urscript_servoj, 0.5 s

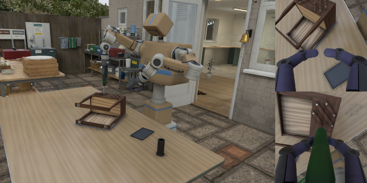R joints 122 17 -116 95 -71 27 -59, 412 -174 301, 1 0 -100, -70 -71 -1, 22, tips 0 -20 145, 0 19 146. L joints 73 54 -63 106 -69 22 130, 383 178 280, 0 -71 -71, -97 18 -18, 10, tips 0 14 130, 0 -13 130. Torso joints 550. Base. Camera 1124 1257 654, -56 -78 -28, -82 57 4
servoj([2.1303, 0.2892, -2.0249, 1.6586, -1.2331, 0.4791, -1.0211]) # right
rq_move(211) # right
set_thumb([0.000, -0.020, 0.145]) # right
set_index([0.000, 0.019, 0.146]) # right
servoj([1.2749, 0.9499, -1.1006, 1.8415, -1.2030, 0.3849, 2.2640]) # left
rq_move(235) # left
set_thumb([0.000, 0.014, 0.130]) # left
set_index([0.000, -0.013, 0.130]) # left
set_torso([0.550])
set_base([0.000, 0.000, 0.0000])

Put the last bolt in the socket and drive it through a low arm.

servoj([2.1090, 0.2864, -2.0363, 1.6460, -1.2243, 0.4731, -1.0309]) # right
rq_move(241) # right
set_thumb([0.000, 0.006, 0.133]) # right
set_index([0.000, -0.020, 0.124]) # right
servoj([1.2787, 0.9439, -1.1028, 1.8339, -1.2065, 0.3855, 2.2625]) # left
rq_move(234) # left
set_thumb([0.000, 0.013, 0.130]) # left
set_base([0.000, 0.000, -0.0002])
